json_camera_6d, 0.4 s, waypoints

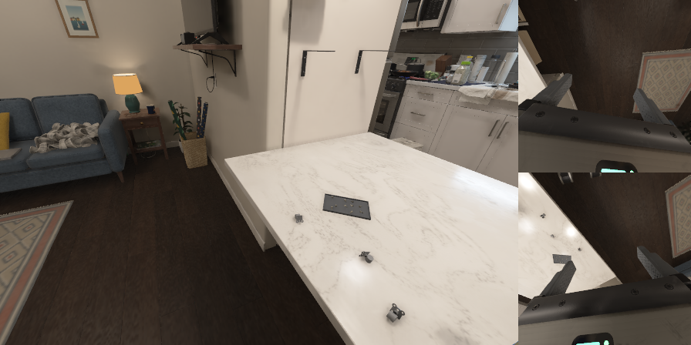R -40 -206 178, -13 78 61, -99 -5 -15, 110. L -464 -156 138, -4 81 59, -99 4 -11, 110. Base. Head -3 30. Camera 1234, 0 -87 -50
{"right": {"position": [-0.040, -0.206, 0.178], "rotation": [0.083, 0.623, -0.778, -0.988, -0.051, -0.145], "gripper": 0.110}, "left": {"position": [-0.464, -0.156, 0.138], "rotation": [0.111, 0.591, -0.799, -0.993, 0.036, -0.111], "gripper": 0.110}, "base": [0.000, 0.000, 0.000], "head": [-0.048, 0.520]}

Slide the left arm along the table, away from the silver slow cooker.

{"right": {"position": [-0.010, -0.217, 0.177], "rotation": [0.003, 0.622, -0.783, -0.990, -0.108, -0.089], "gripper": 0.110}, "left": {"position": [-0.454, -0.168, 0.149], "rotation": [0.110, 0.591, -0.799, -0.993, 0.036, -0.110], "gripper": 0.110}, "base": [0.013, 0.000, -0.102], "head": [-0.048, 0.520]}
